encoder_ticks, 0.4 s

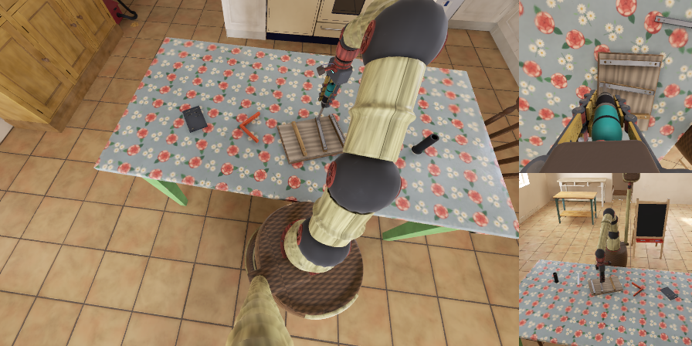R joints 31 21 25 79 1 56 58, 570 -323 930, -1 2 -100, -100 1 1, 34. Torso joints 155. Base. Camera 34 168 1623, 38 -13 -92, -31 -95 0
2404,2292,2333,2950,2063,2683,2713,34,155,0,0,2048

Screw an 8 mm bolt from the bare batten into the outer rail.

2405,2291,2332,2949,2063,2684,2713,0,155,0,0,2048
